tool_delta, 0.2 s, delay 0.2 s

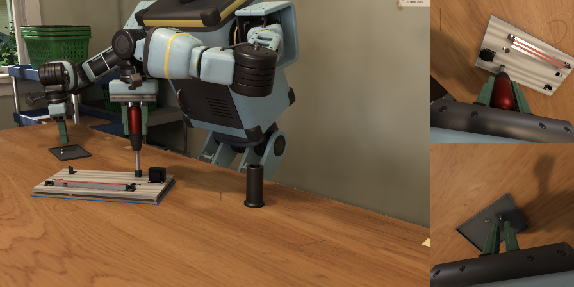R -483 369 1425, 8 100 1, -22 0 98, 11. L -199 264 1119, 0 100 0, -100 0 -1, 32. Base. Camera 409, 0 26 97, 100 0 0

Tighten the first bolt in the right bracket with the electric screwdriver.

R501499503500499504500 L501500501500500500490
